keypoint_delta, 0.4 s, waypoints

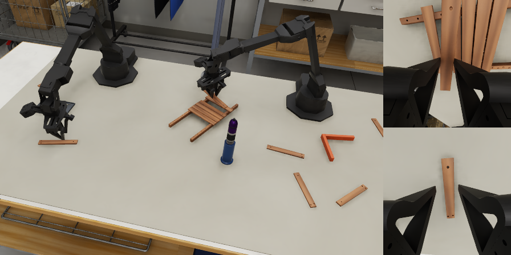R -451 844 834, 0 100 0, 5 0 -100, 36. L 128 805 1060, 5 99 11, -79 11 -61, 20. Camera 887, 3 69 73, 100 -4 0

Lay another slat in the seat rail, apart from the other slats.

R500500500500499500500499500 L505514523507499466493506469
